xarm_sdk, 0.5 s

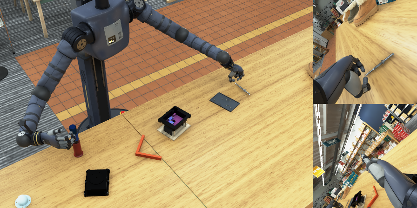R 405 -561 256, 29 95 10, 95 -30 12, 0, tips 65 96 80, 23 80 105, 5 84 111, -13 79 106, -32 68 91. L 665 453 35, 1 -1 -100, -41 -91 0, 7, tips 17 -31 106, 18 -63 108, 6 -44 74, -10 -40 66, -21 -39 59. Base. Camera 1418 -1171 1415, -48 56 -67, 76 65 -1
right.set_servo_cartesian([405.4, -561.1, 256.0, 49.7, -80.9, -156.8])
right.set_gripper_position(0)
right.move_thumb(64.8, 95.8, 79.8)
right.move_index(23.2, 80.3, 104.7)
right.move_middle(4.5, 84.0, 110.8)
right.move_ring(-12.8, 78.5, 105.6)
right.move_little(-31.5, 68.4, 90.7)
left.set_servo_cartesian([664.8, 452.6, 35.0, 179.8, -0.6, -24.1])
left.set_gripper_position(62)
left.move_thumb(17.2, -31.1, 106.0)
left.move_index(18.0, -62.7, 107.9)
left.move_middle(6.1, -43.5, 74.3)
left.move_ring(-9.7, -40.1, 65.7)
left.move_little(-21.3, -39.2, 59.3)
base.move(0.0, 0.0, 0.0)

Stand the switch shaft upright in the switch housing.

right.set_servo_cartesian([405.3, -561.3, 256.0, 49.6, -80.8, -156.7])
right.move_thumb(64.8, 95.9, 79.7)
right.move_index(23.4, 80.2, 104.5)
right.move_middle(4.3, 84.4, 110.9)
right.move_ring(-12.8, 78.4, 105.9)
left.set_servo_cartesian([668.4, 468.2, 6.5, 182.1, 0.3, -21.1])
left.set_gripper_position(60)
left.move_thumb(17.3, -31.3, 106.9)
left.move_ring(-9.7, -40.0, 65.8)
left.move_little(-21.1, -39.2, 59.9)
